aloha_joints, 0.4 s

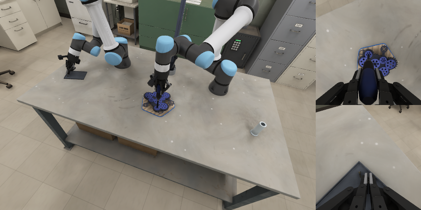R joints -79 15 155 195 64 -45, 362 -725 30, 50 -28 -82, -48 -88 1, 2. L joints 29 9 102 112 90 9, 459 40 200, 0 -1 -100, -34 -94 1, 30. Camera 1088 195 796, -65 -16 -75, -32 95 7
[0.512, 0.158, 1.787, 1.955, 1.566, 0.163, 0.35, -1.381, 0.267, 2.711, 3.398, 1.116, -0.783, 0.02]

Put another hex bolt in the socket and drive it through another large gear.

[0.512, 0.159, 1.794, 1.966, 1.567, 0.163, 0.23, -1.381, 0.267, 2.711, 3.398, 1.116, -0.783, 0.00]
